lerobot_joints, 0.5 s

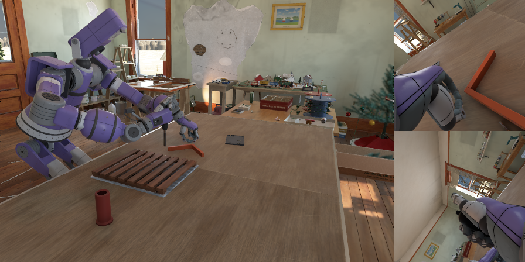R joints 106 61 -98 95 55 44 120, 573 -132 1007, -6 94 32, 99 3 10, 0, tips 66 95 79, 21 34 77, 5 29 64, -11 28 60. L joints 86 14 -55 83 18 -82 54, 643 31 776, 3 0 -100, -100 -7 -3, 0, tips 18 -40 106, 19 -52 108, 7 -44 63, -10 -42 56. Torso joints 321. Base. Camera 903 -1244 1237, -17 94 -29, 98 18 2
{"right_j1.pos": 106.3, "right_j2.pos": 60.9, "right_j3.pos": -97.6, "right_j4.pos": 95.3, "right_j5.pos": 55.0, "right_j6.pos": 43.6, "right_j7.pos": 120.3, "right_grip.pos": 0, "right_thumb_x.pos": 66.5, "right_thumb_y.pos": 95.0, "right_thumb_z.pos": 79.3, "right_index_x.pos": 20.9, "right_index_y.pos": 34.3, "right_index_z.pos": 76.8, "right_middle_x.pos": 5.4, "right_middle_y.pos": 29.1, "right_middle_z.pos": 63.5, "right_ring_x.pos": -11.2, "right_ring_y.pos": 28.0, "right_ring_z.pos": 59.8, "left_j1.pos": 85.9, "left_j2.pos": 14.4, "left_j3.pos": -55.3, "left_j4.pos": 83.1, "left_j5.pos": 18.0, "left_j6.pos": -81.8, "left_j7.pos": 53.8, "left_grip.pos": 0, "left_thumb_x.pos": 17.7, "left_thumb_y.pos": -39.8, "left_thumb_z.pos": 106.1, "left_index_x.pos": 19.2, "left_index_y.pos": -52.3, "left_index_z.pos": 107.9, "left_middle_x.pos": 6.7, "left_middle_y.pos": -44.2, "left_middle_z.pos": 63.4, "left_ring_x.pos": -10.1, "left_ring_y.pos": -42.3, "left_ring_z.pos": 56.3, "t1.pos": 321.4, "forward.pos": 0.0, "left.pos": 0.0, "turn_left.pos": 0.0}

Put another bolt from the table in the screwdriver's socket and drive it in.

{"right_j1.pos": 106.4, "right_j2.pos": 60.9, "right_j3.pos": -97.6, "right_j4.pos": 95.4, "right_j5.pos": 54.8, "right_j6.pos": 43.4, "right_j7.pos": 120.3, "right_grip.pos": 0, "right_thumb_x.pos": 63.7, "right_thumb_y.pos": 96.0, "right_thumb_z.pos": 79.3, "right_index_x.pos": 21.1, "right_index_y.pos": 34.3, "right_index_z.pos": 73.2, "right_middle_x.pos": 5.5, "right_middle_y.pos": 31.0, "right_middle_z.pos": 60.9, "right_ring_x.pos": -11.2, "right_ring_y.pos": 29.1, "right_ring_z.pos": 58.1, "left_j1.pos": 86.0, "left_j2.pos": 14.4, "left_j3.pos": -55.2, "left_j4.pos": 83.3, "left_j5.pos": 18.1, "left_j6.pos": -82.1, "left_j7.pos": 53.8, "left_grip.pos": 0, "left_thumb_x.pos": 18.7, "left_thumb_y.pos": -51.8, "left_thumb_z.pos": 99.1, "left_index_x.pos": 21.2, "left_index_y.pos": -41.3, "left_index_z.pos": 100.9, "left_middle_x.pos": 6.6, "left_middle_y.pos": -45.0, "left_middle_z.pos": 63.7, "left_ring_x.pos": -10.1, "left_ring_y.pos": -42.2, "left_ring_z.pos": 56.2, "t1.pos": 321.4, "forward.pos": 0.1, "left.pos": 0.2, "turn_left.pos": 0.0}
